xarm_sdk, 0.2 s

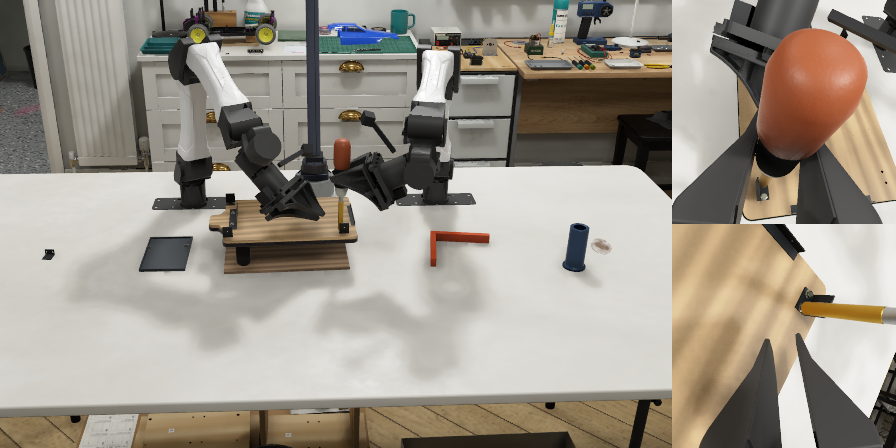R 374 -2 117, 28 64 -71, 44 58 69, 17. L 396 37 213, -18 -87 -46, -98 20 1, 29. Camera 1876 -40 835, -90 5 -44, 5 100 0
right.set_servo_cartesian([374.1, -2.1, 117.0, 136.0, -6.8, 149.1])
right.set_gripper_position(195)
left.set_servo_cartesian([396.3, 36.5, 212.6, 178.7, -62.5, -100.1])
left.set_gripper_position(331)

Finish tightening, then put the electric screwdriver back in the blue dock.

right.set_servo_cartesian([373.8, -2.0, 116.9, 136.0, -6.8, 149.1])
left.set_servo_cartesian([396.3, 36.5, 212.6, 178.6, -62.5, -100.0])
left.set_gripper_position(215)
